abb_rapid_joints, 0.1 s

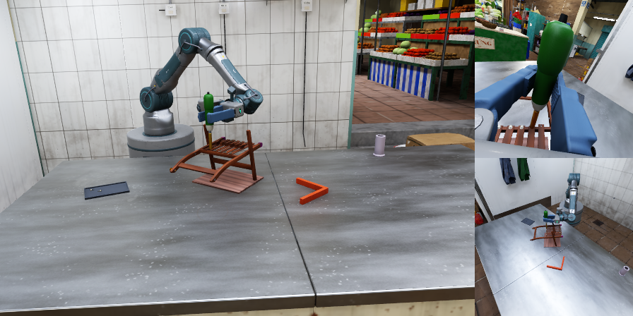R joints -46 43 90 -86 89 -47, 627 255 249, 69 -72 -6, -73 -69 0, 25. Torso joints 55. Base. Camera 1924 324 534, -95 3 -32, 5 100 -3
MoveAbsJ [-45.6,42.7,90.0,-85.9,89.2,-47.1], vmax, fine, tool0;
g_MoveTo 25.2;
Set_torso [54.5];
Set_base [0.0,0.0,0.0];

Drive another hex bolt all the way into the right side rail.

MoveAbsJ [-45.6,42.8,90.0,-85.7,89.0,-47.2], vmax, fine, tool0;
g_MoveTo 0.0;
